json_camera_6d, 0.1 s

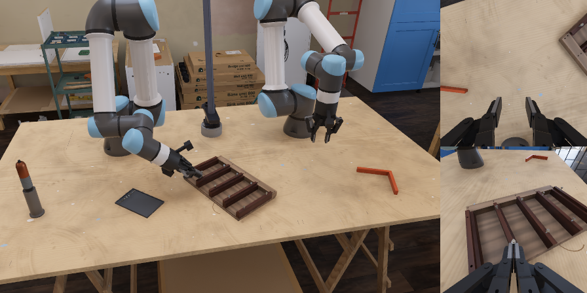R -90 99 1332, 72 43 54, 30 51 -81, 2. L 370 -37 1319, -1 85 53, -100 -4 4, 40. Camera 1615, 1 -85 -53
{"right": {"position": [-0.090, 0.099, 1.332], "rotation": [0.621, -0.747, -0.237, 0.302, 0.506, -0.808], "gripper": 0.002}, "left": {"position": [0.370, -0.037, 1.319], "rotation": [-0.060, 0.524, -0.849, -0.998, -0.044, 0.043], "gripper": 0.040}}

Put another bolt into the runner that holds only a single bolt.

{"right": {"position": [-0.090, 0.099, 1.332], "rotation": [0.621, -0.748, -0.237, 0.302, 0.506, -0.808], "gripper": 0.017}, "left": {"position": [0.370, -0.037, 1.319], "rotation": [-0.060, 0.525, -0.849, -0.998, -0.044, 0.043], "gripper": 0.040}}
